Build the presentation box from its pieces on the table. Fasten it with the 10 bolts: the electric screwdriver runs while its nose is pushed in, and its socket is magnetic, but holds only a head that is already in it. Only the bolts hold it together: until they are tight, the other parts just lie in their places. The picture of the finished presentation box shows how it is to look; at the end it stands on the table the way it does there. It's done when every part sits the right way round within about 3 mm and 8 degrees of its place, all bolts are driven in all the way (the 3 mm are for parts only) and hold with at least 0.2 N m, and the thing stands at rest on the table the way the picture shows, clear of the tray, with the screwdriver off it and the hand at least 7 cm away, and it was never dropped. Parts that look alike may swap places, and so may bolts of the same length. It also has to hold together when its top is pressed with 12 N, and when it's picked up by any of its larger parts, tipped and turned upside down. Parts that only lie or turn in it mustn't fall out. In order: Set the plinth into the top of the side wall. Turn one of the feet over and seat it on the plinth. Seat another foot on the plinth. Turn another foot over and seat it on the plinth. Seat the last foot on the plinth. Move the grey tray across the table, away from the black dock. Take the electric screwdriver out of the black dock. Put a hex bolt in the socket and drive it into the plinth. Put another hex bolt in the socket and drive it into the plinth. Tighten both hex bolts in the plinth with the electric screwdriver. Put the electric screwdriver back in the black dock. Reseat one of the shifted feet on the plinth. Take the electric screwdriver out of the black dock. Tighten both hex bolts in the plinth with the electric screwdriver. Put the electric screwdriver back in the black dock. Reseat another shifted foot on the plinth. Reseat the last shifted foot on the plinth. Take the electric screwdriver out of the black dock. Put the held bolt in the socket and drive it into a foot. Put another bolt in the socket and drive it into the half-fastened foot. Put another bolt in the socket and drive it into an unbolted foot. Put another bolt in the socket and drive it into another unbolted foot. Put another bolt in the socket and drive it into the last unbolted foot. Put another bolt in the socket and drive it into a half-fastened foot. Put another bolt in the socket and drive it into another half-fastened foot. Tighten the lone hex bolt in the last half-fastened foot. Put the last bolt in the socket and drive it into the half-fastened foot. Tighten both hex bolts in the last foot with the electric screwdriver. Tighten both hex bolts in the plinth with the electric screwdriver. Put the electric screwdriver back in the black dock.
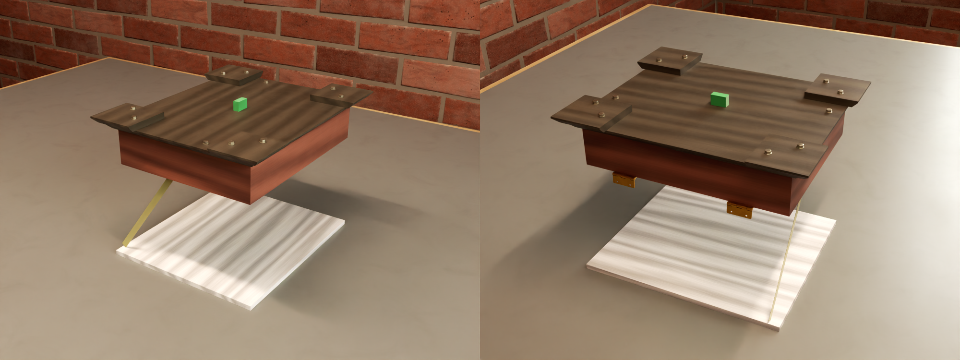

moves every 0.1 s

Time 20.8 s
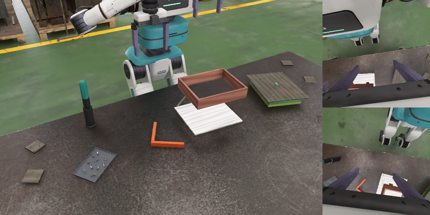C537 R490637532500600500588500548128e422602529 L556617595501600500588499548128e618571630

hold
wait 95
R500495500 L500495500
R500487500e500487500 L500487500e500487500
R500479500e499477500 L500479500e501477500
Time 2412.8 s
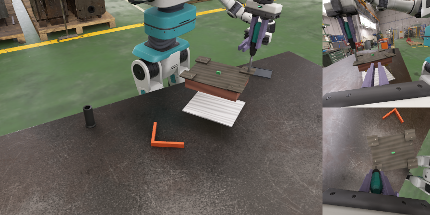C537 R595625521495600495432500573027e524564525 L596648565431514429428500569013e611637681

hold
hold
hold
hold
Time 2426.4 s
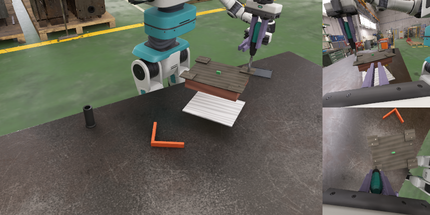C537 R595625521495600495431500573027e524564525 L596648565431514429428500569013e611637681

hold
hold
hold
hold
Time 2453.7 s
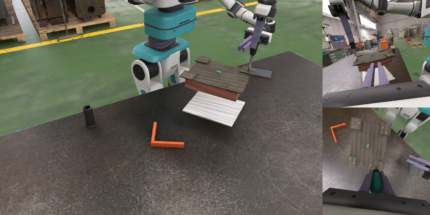C537 R595625521494600503548500588027e526571524 L596648565431514429428500569013e611638682

R499502500500514500500
R499502499500513500500
R499502499500513501500
R500502499500514501500
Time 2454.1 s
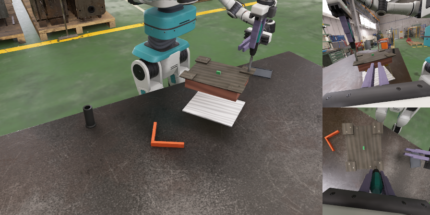C537 R595625520496600505565499576027e525571523 L596648565431514429428500569013e611638682

R500501499500514501500
R500501499500513501500
R500501500500513500500
R500501501499513500500
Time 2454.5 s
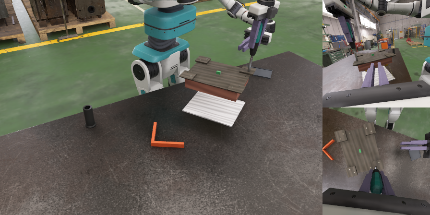C537 R596625520496600506580499560027e524571523 L596648565431514429428500569013e611638682

R500502501500513500500e498497499
R500501501500513500500
R499501501501514500500
R499501500501514500500
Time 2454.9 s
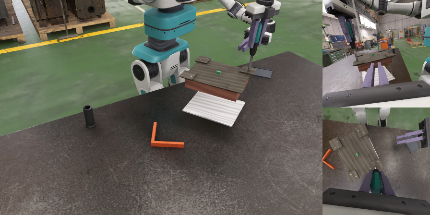C537 R596625521498600506591500542027e523570522 L596648565431514429428500569013e611638682

R499501500501513501500
R499499500500513501500
R499499499500513501500
R500499499500513500500
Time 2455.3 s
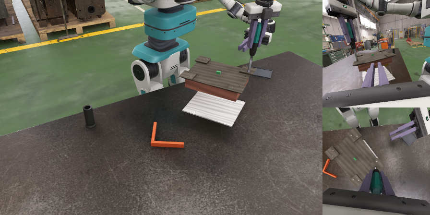C537 R596625520499600507597500523027e522570521 L596648565431514429428500569013e611638682

R500499500500514500500
R500499501500514500500
R500499501500513501500
R500499501500513501500
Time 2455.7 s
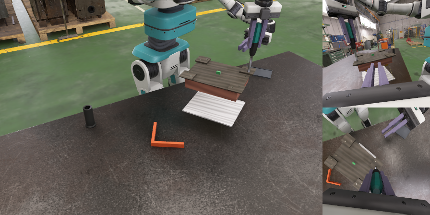C537 R596625520500600507600500502027e521570521 L596648565431514429428500569013e611638682

R499499501500513500500
R499499501501513500500
R499499500501513500500
R499499500501513501500
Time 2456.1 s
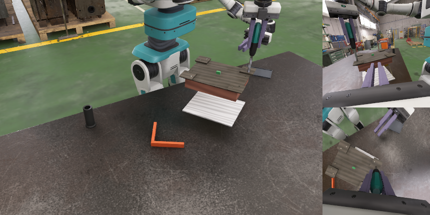C537 R595625520502600507598499482027e520570520 L596648565431514429428500569013e611638682

R500499500500514501500
R500499500500514501500
R500500500500513500500
R500500500500513500500
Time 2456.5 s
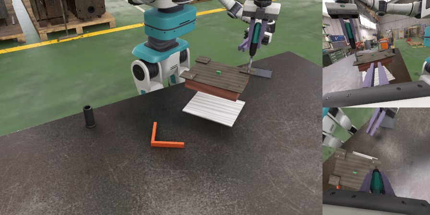C537 R596625520503600506592500462027e519570519 L596648565431514429428500569013e611638682

R500500500500513500500
R499500500500513500500
R499500500500514500500
R499500500500514500500
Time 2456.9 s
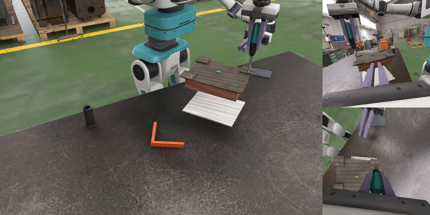C537 R595625520504600506582500443027e518569518 L596648565431514429428500569013e611638682

R499501501500513501500
R499501500500513501500
R499501500500513501500
R499500499501513501500
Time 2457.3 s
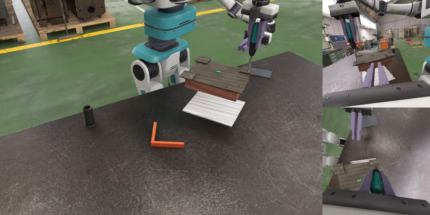C537 R595625520505600504569499428027e517569518 L596648565431514429428500569013e611638682

R499500500501513501500
R499500501500511501500
R499500501
hold
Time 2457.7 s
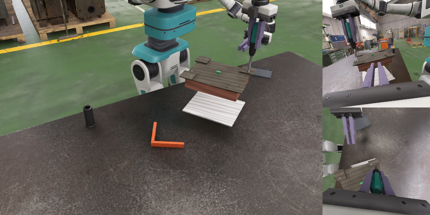C537 R595625520506600504558499418027e517569518 L596648565431514429428500569013e611638682

hold
hold
R499500500500501501500
R499500500500513501500
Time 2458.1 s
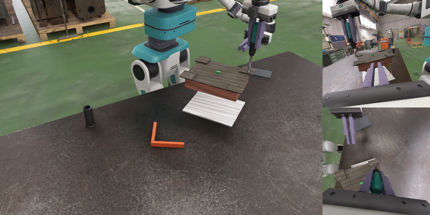C537 R595625520506600504557500418027e517569518 L596648565431514429428500569013e611638682

R499500500500525501500
R499500501500520501500
hold
hold
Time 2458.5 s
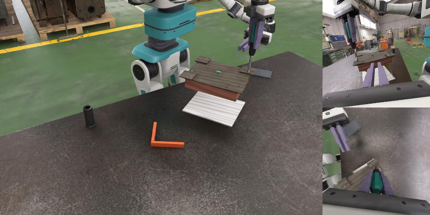C537 R595625520507600502535499406027e516568517 L596648565431514429428500569013e611638682

R499500500
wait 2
R499501500
R499502500
hold
R500503500
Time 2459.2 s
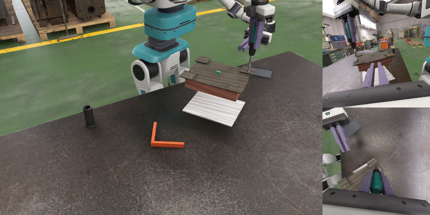C537 R595625520507600502535499406027e516568517 L596648565431514429428500569013e611638682

hold
hold
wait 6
R499502500
R499502500500514500500
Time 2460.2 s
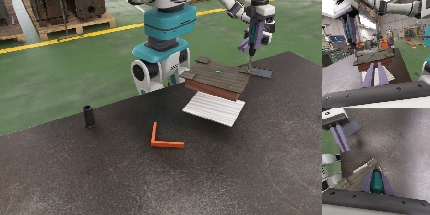C537 R595625520507600502535500406027e517568518 L596648565431514429428500569013e611638682

R499502500501535500500
R500502500501546501500
R501503501500548501500
R501503501500546501500
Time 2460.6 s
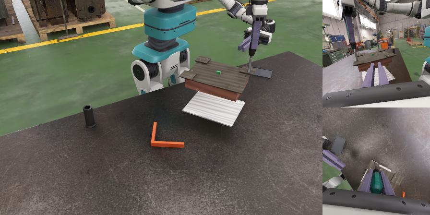C537 R595625520507600498475500403027e516567518 L596648565431514429428500569013e611638682

R500502500501543500500
R500502500501539500500
R500503500501535500500
R500503500500529500500
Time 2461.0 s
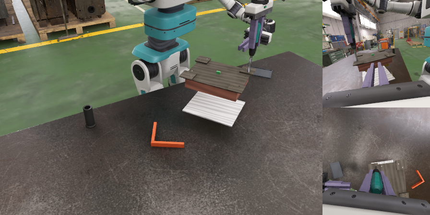C537 R595625520505600495425500434027e518565520 L596648565431514429428500569013e611638682

R501502500500523501500e504495503
R501502500500517501500
R501503500500511500500
R501503500500506500500
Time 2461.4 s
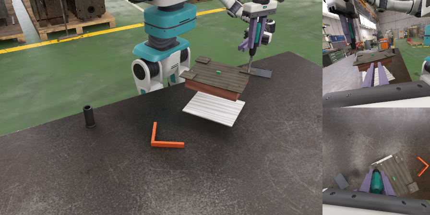C537 R595625520503600493410499456027e519564521 L596648565431514429428500569013e611637681

hold
hold
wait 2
R500500500 L500498500
R500499500
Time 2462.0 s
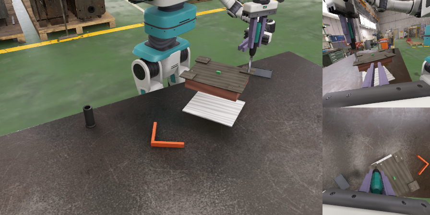C537 R595625520502600493409499458027e519563521 L596648565431514429428500569013e611637681

hold
R501499500
hold
hold
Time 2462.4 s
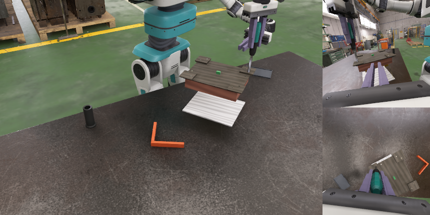C537 R595625520502600494409499458027e520563521 L596648565431514429428500569013e611637682

hold
hold
R500499500500501499500
hold
hold
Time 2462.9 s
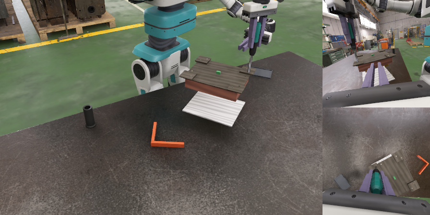C537 R595625520502600493409500459027e519563521 L596648565431514429428500569013e611637682

hold
hold
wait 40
R500498500500503499500
R500499500500519499500
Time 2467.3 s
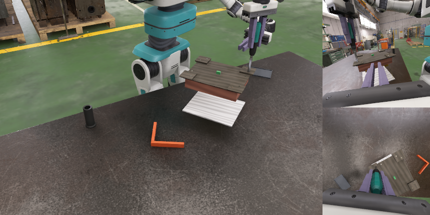C537 R595625520503600494408500460027e519563521 L596648565431514429428500569013e611637682

R501499500500536500500
R501499501500544500500
R501499501500545500500
R500499501500545499500
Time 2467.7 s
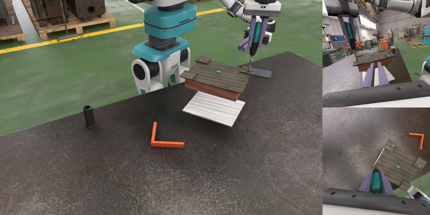C537 R595625520498600493402499521027e522563524 L596648565431514429428500569013e611637681

R500499501500546499500
R500499501500546499500
R500499501500542499500
R500499500500526499500
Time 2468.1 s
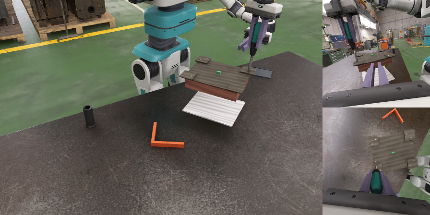C537 R595625521494600495437500578027e524562526 L596648565431514429428500569013e611637681

hold
hold
hold
hold
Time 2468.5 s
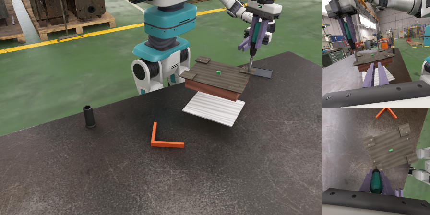C537 R595625521494600496443500582027e524562526 L596648565431514429428500569013e611637682

hold
hold
hold
hold
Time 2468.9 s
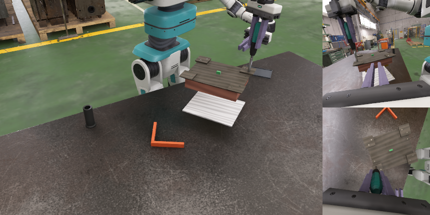C537 R595625521494600496443500582027e524562526 L596648565431514429428500569013e611637682

hold
hold
hold
hold
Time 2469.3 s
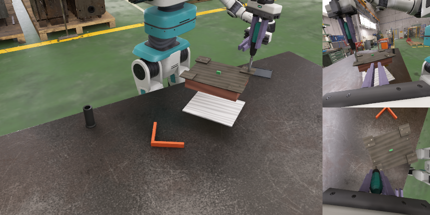C537 R595625521494600496443500582027e524562526 L596648565431514429428500569013e611637682

R501501500
R501502500
R501503500
hold
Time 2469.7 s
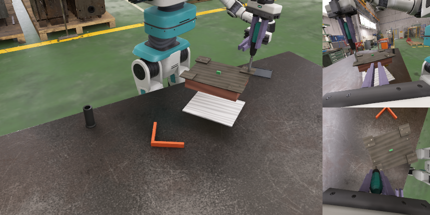C537 R595625521494600496443500582027e525562526 L596648565431514429428500569013e611637682

R501503500
hold
R501503500
hold
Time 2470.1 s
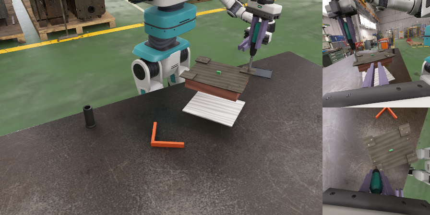C537 R595625521494600496443500582027e525563526 L596648565431514429428500569013e611637682

hold
hold
hold
hold
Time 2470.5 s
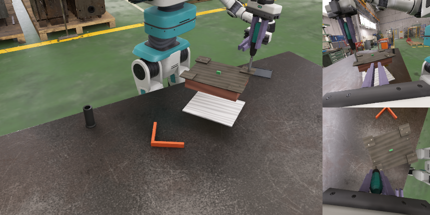C537 R595625521494600496443500582027e525563526 L596648565431514429428500569013e611637682

hold
R501503500500490500500
R501503500500469500500
R501503500500453499500
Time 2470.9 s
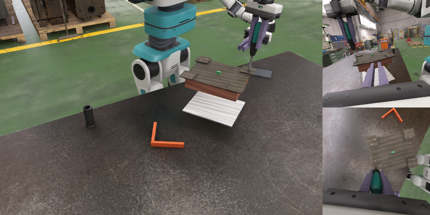C537 R595625521495600494427500569027e524563525 L596648565431514429428500569013e611637682

R501502500501448499500
R501502500501447500500
R501503501500446500500
R501503501500447500500
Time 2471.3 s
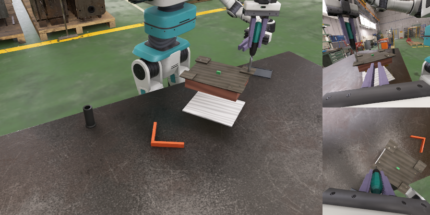C537 R595625520500600492400500496027e521563522 L596648565431514429428500569013e611637681

R501503500501447500500
R500503500501447500500
R500503501500446499500
R499502501500446499500
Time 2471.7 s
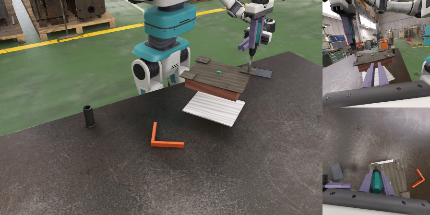C537 R595625520505600495434499425027e518565519 L596648565431514429428500569013e611637682

R499503500501447500500
R500503500501447501500
R499503500500447501500
R499503501500447500500
